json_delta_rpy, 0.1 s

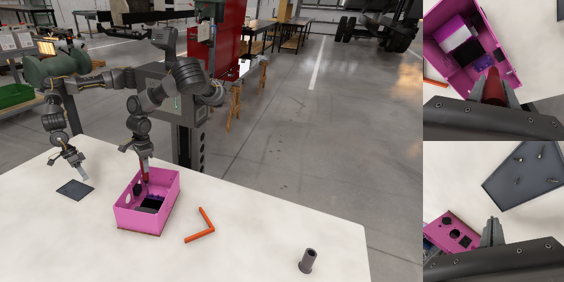R 549 -173 79, 2 51 -86, -41 -78 -47, 2. L 457 115 186, 1 0 -100, -50 -87 -1, 35. Base. Camera 1080 709 838, -78 -35 -53, -43 90 4

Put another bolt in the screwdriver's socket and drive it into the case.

{"right": {"position": {"x": -3.4, "y": 9.9, "z": 3.9}, "rotation": {"roll": 4.1, "pitch": -6.3, "yaw": 7.6}, "grip": 0.00}, "left": {"position": {"x": 0.2, "y": -0.7, "z": -1.0}, "grip": 0.20}}
